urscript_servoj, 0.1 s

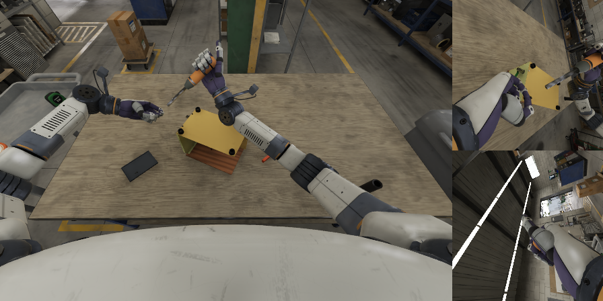R joints 43 7 -55 75 52 33 124, 639 80 473, 2 48 88, 98 17 -11, 0, tips 66 95 79, 21 35 71, 5 31 65, -11 28 63, -28 41 73. L joints 44 55 -47 77 125 -70 30, 545 241 273, -42 -88 -22, -80 25 55, 0, tips 19 -41 106, 19 -53 107, 6 -45 63, -11 -43 56, -22 -42 51. Torso joints 782. Base. Head 0 58. Camera 120 0 719, 53 0 -85, 0 -100 0
servoj([0.7539, 0.1264, -0.9523, 1.3115, 0.9122, 0.5771, 2.1696]) # right
rq_move(255) # right
set_thumb([0.066, 0.095, 0.079]) # right
set_index([0.021, 0.035, 0.071]) # right
set_middle([0.005, 0.031, 0.065]) # right
set_ring([-0.011, 0.028, 0.063]) # right
set_little([-0.028, 0.041, 0.073]) # right
servoj([0.7674, 0.9658, -0.8165, 1.3459, 2.1734, -1.2130, 0.5249]) # left
rq_move(255) # left
set_thumb([0.019, -0.041, 0.106]) # left
set_index([0.019, -0.053, 0.107]) # left
set_middle([0.006, -0.045, 0.063]) # left
set_ring([-0.011, -0.043, 0.056]) # left
set_little([-0.022, -0.042, 0.051]) # left
set_torso([0.782])
set_base([0.000, 0.000, 0.0000])
set_head([-0.0011, 1.0107])

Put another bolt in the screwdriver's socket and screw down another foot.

servoj([0.7505, 0.1174, -0.9532, 1.3070, 0.9115, 0.5793, 2.1647]) # right
set_thumb([0.064, 0.096, 0.080]) # right
set_index([0.022, 0.036, 0.067]) # right
set_middle([0.005, 0.034, 0.059]) # right
set_ring([-0.011, 0.031, 0.057]) # right
set_little([-0.028, 0.042, 0.071]) # right
servoj([0.7814, 0.9532, -0.8205, 1.3631, 2.1548, -1.1766, 0.5745]) # left
rq_move(254) # left
set_thumb([0.019, -0.045, 0.104]) # left
set_index([0.020, -0.050, 0.105]) # left
set_little([-0.021, -0.042, 0.051]) # left
